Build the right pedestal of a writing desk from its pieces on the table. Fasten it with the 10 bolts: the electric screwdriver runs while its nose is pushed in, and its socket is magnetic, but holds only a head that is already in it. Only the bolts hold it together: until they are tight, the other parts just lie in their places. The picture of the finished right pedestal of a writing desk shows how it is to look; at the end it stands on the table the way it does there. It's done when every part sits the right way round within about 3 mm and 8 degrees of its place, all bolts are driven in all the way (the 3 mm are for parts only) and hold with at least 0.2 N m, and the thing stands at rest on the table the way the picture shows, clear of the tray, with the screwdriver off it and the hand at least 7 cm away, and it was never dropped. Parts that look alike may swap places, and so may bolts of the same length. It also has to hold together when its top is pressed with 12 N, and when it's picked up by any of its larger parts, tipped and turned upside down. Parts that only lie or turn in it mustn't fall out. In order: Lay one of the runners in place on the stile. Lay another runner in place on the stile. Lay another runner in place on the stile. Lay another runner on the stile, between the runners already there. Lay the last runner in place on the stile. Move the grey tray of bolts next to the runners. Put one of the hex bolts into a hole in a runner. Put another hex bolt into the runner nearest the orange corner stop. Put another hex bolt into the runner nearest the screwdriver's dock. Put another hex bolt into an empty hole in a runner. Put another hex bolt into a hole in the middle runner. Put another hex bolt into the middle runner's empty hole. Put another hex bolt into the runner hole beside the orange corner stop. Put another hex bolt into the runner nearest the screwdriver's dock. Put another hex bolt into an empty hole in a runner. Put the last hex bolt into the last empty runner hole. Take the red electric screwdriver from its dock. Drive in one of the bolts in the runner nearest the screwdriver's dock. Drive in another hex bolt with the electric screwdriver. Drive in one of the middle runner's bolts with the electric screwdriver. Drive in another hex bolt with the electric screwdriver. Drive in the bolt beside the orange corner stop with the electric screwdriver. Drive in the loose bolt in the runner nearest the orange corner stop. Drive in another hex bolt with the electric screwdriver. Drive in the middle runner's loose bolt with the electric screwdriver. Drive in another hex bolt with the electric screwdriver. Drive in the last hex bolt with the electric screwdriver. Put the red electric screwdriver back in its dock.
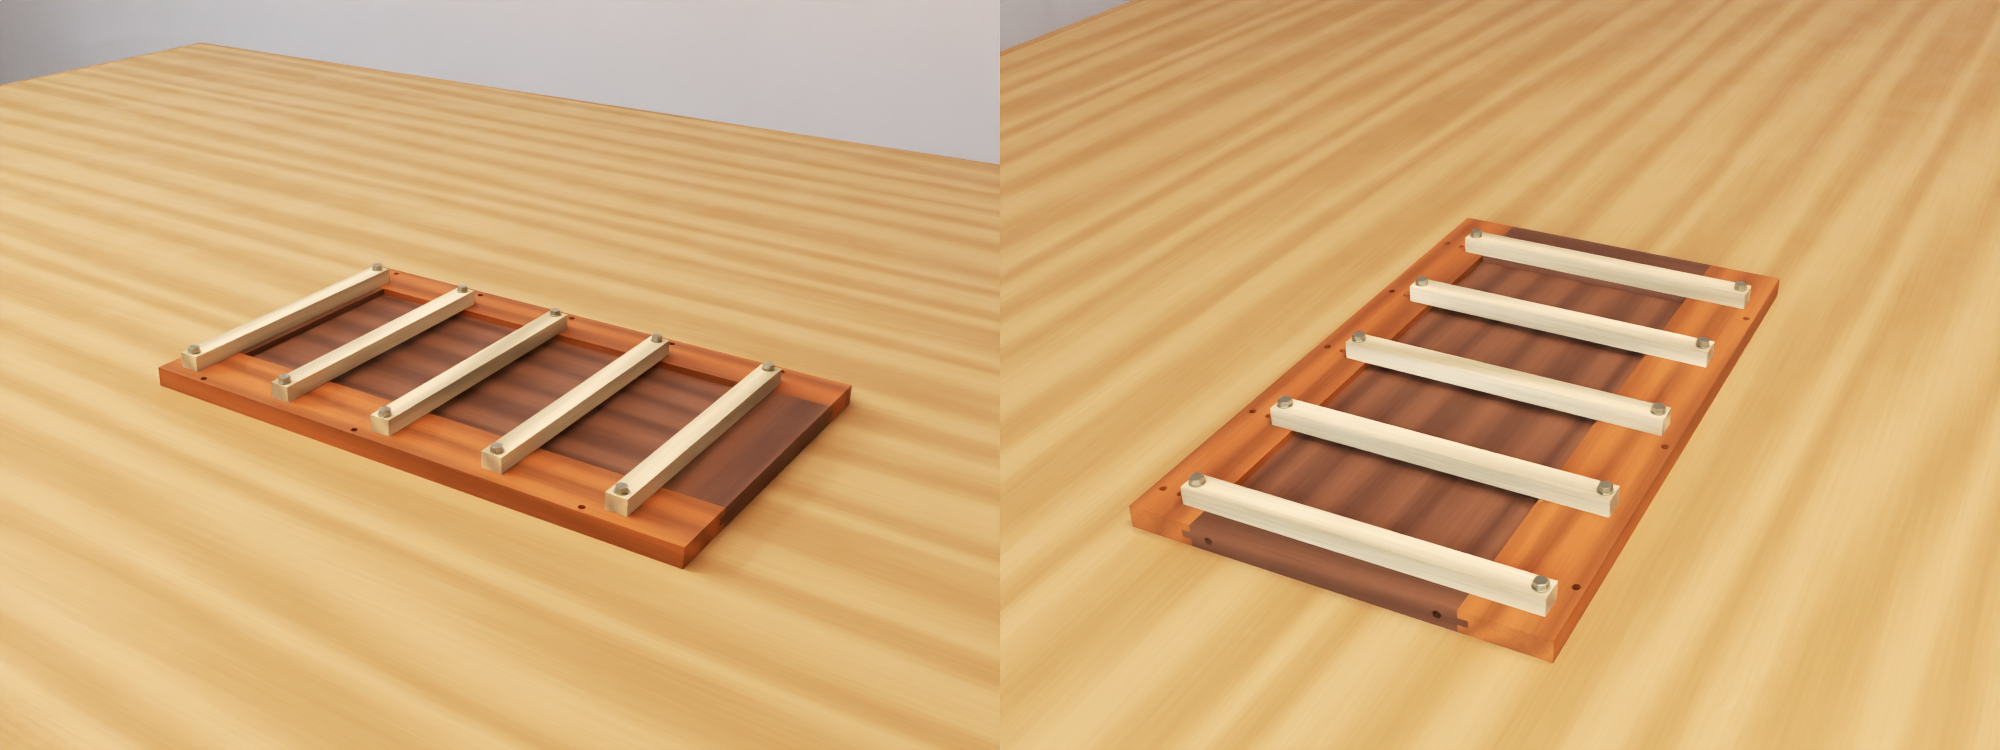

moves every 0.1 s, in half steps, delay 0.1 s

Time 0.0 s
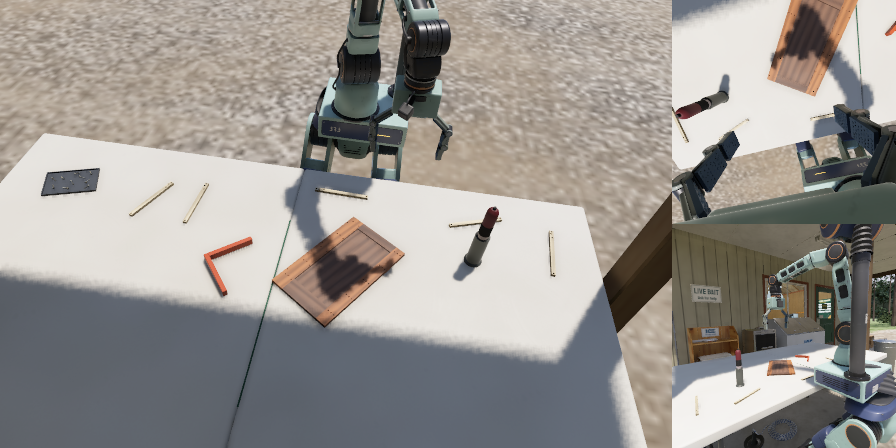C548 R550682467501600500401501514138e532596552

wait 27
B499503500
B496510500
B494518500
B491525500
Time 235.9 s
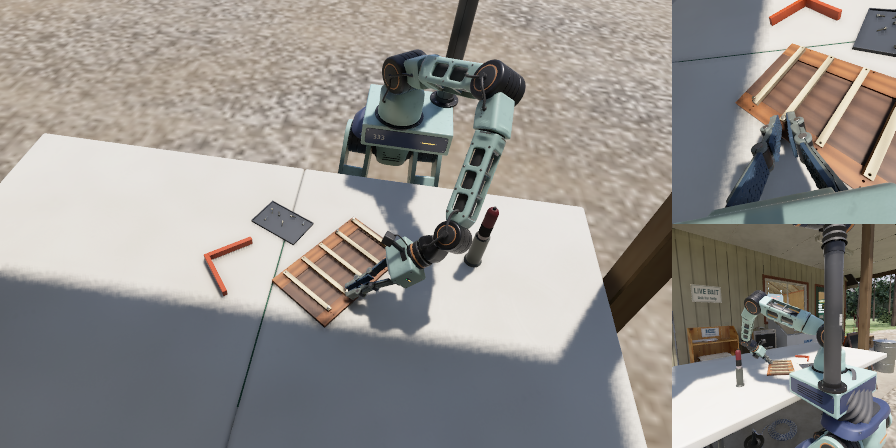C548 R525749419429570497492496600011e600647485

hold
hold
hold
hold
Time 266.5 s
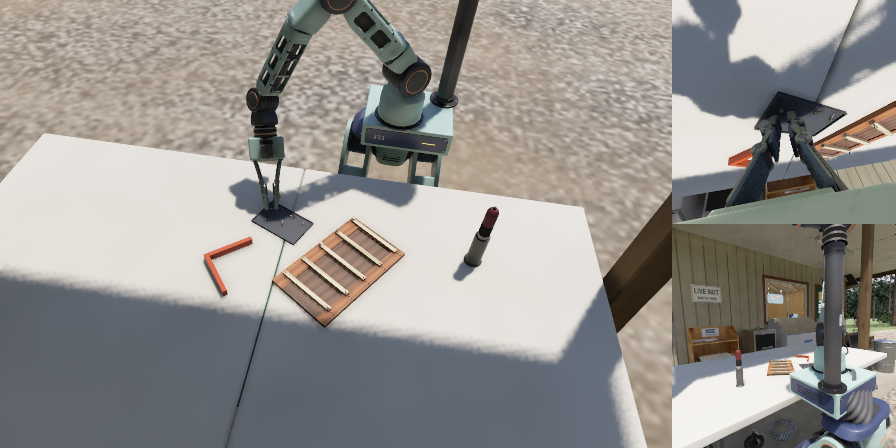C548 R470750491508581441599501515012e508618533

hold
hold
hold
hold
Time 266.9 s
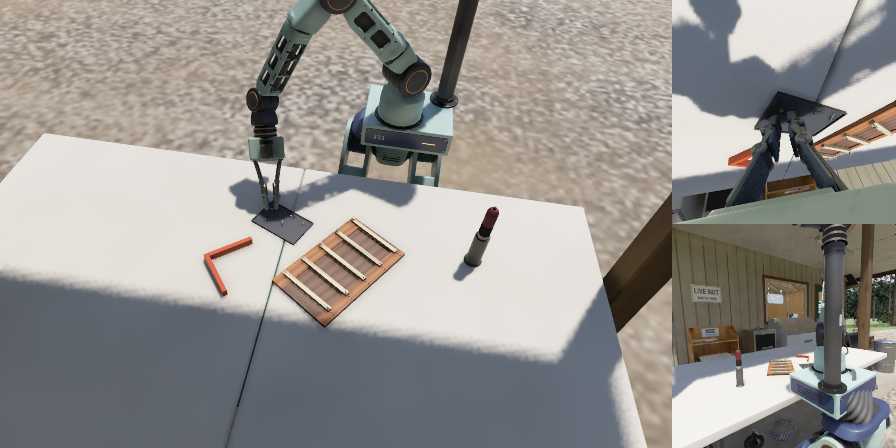C548 R470750491508581441599501515012e508618533

hold
hold
hold
hold
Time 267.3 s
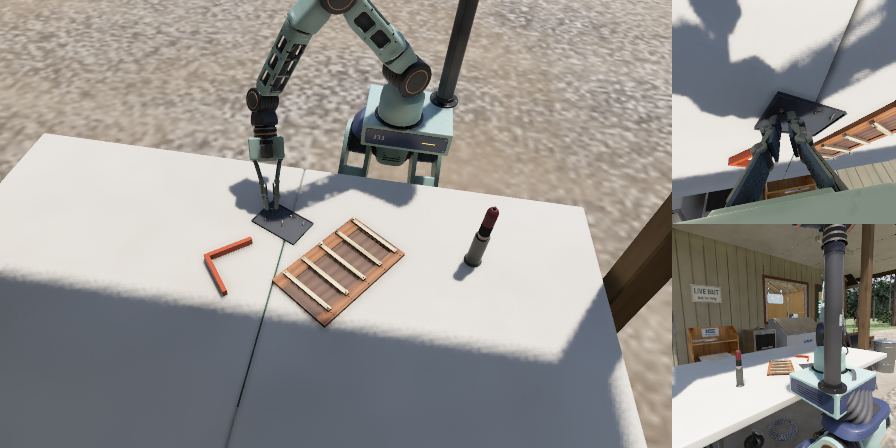C548 R470750491508581441599501515012e508618533

hold
R500502500
R502506501
R502508501
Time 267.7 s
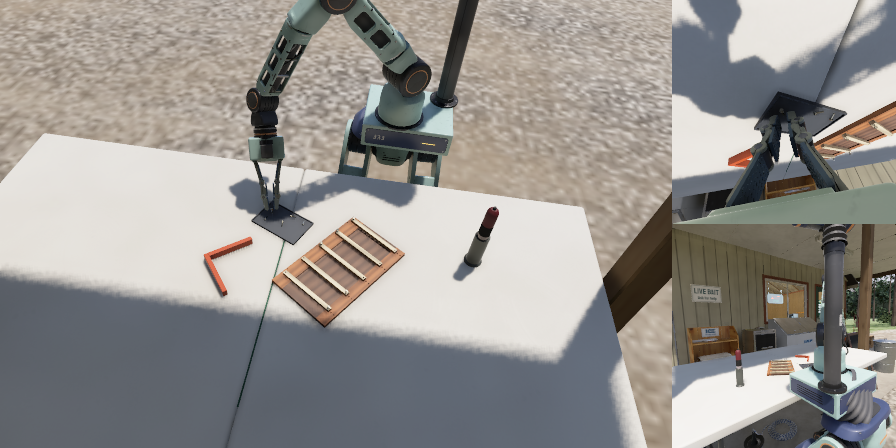C548 R470751491508581441599501515013e508618533

R502508501
R500506500
R500506500500500500497
hold
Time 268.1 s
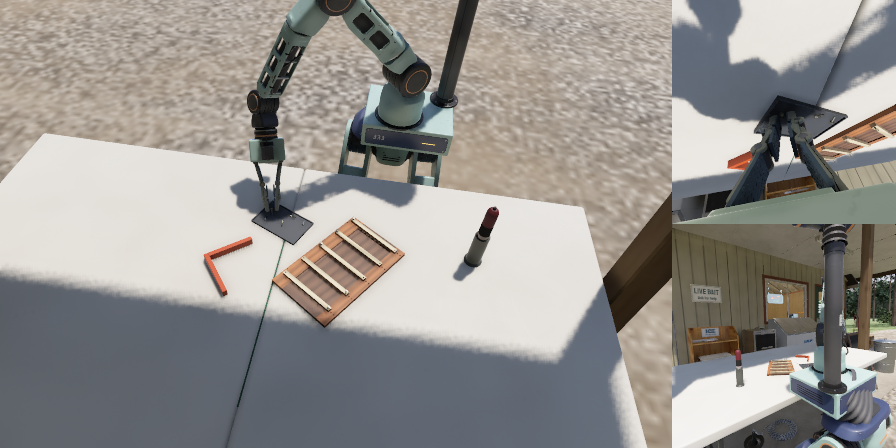C548 R470752491508581441599501515012e507619533

R498502499
R498502499
hold
hold
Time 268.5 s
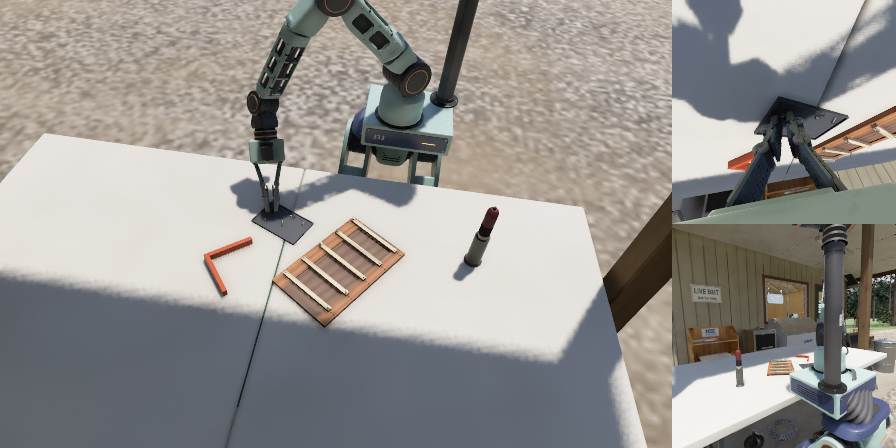C548 R470752491508581441599501515009e507619533

hold
R500502500500502500497
hold
R500502500500500500500
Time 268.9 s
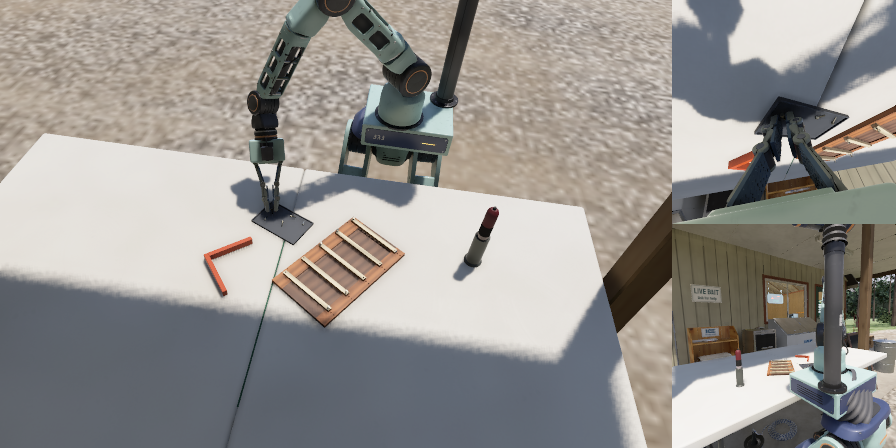C548 R470752491508581441599501514006e507619533

hold
hold
hold
hold
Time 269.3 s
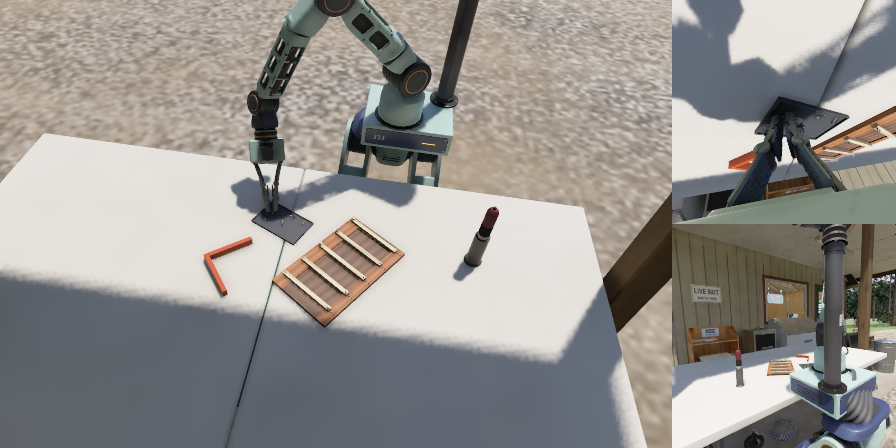C548 R470753491508580441599501514006e507619533

hold
hold
hold
hold
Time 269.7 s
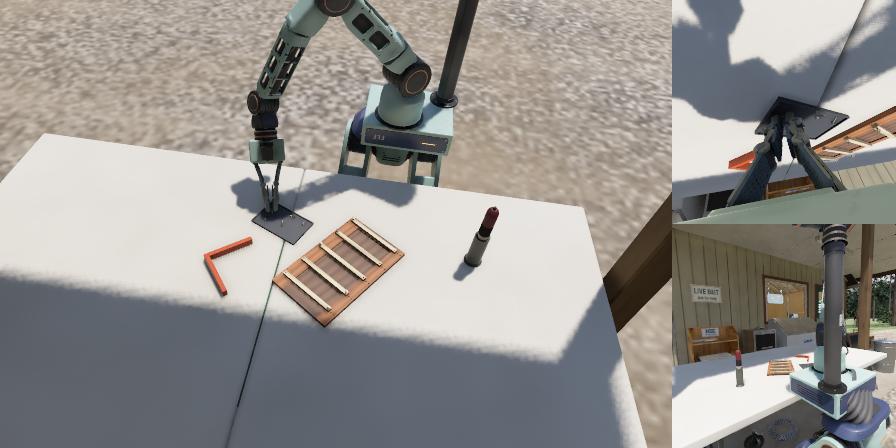C548 R470753491508580441599501514006e507619533

hold
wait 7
R500500500
R500494500
R501484498
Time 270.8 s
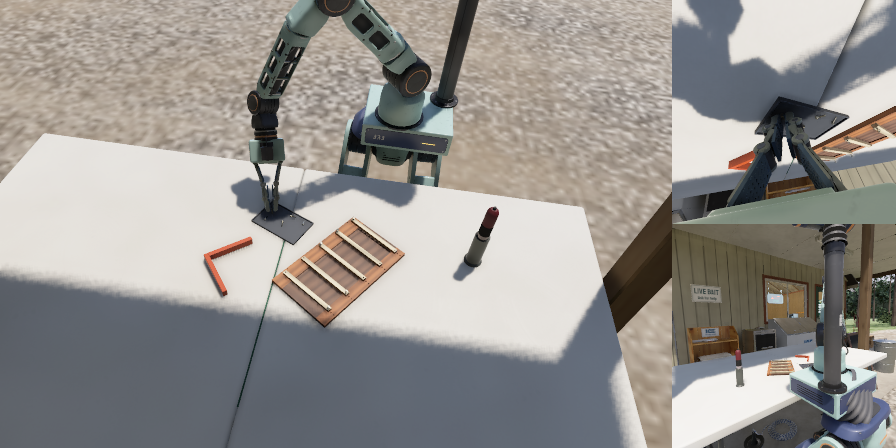C548 R470752491508580441599501514006e507619533

R503470497
R507462494504496501500
R519462484512490502500
R536472469520482503500
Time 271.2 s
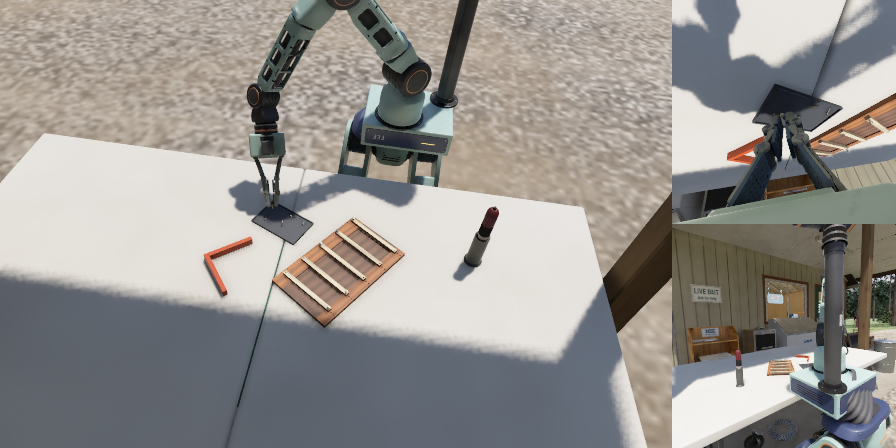C548 R471746490508582443599501516006e511615534

R550484455531474508500
R560494444538466513500
R570498435539462515500
R575502435540462518500
